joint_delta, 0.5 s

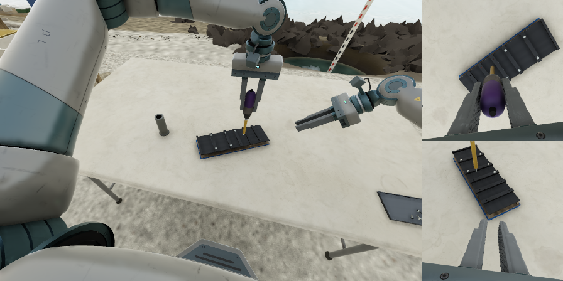R joints 73 52 -72 89 -62 69 -53, 647 -208 887, -1 71 -70, 99 -9 -10, 19. L joints 113 15 -106 94 111 -77 75, 598 1 979, 3 -3 -100, -2 100 -3, 33. Torso joints 612. Base. Head 14 50. Camera 131 17 1333, 62 16 -77, 24 -97 0

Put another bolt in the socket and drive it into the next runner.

R529607461567428569615503 L487493478519480519521467 T501 E499500
